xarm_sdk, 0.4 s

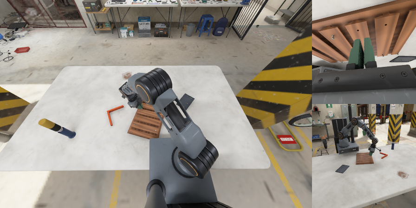R 427 275 71, -8 -30 -95, 95 -31 2, 6. Base. Camera 10 165 733, 55 -2 -83, -3 -100 0
arm.set_servo_cartesian([426.9, 275.2, 70.6, 179.0, 18.3, 71.3])
arm.set_gripper_position(55)
base.move(0.0, 0.0, 0.0)

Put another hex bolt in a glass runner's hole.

arm.set_servo_cartesian([422.5, 294.1, 47.0, 180.3, 22.5, 73.2])
arm.set_gripper_position(1)
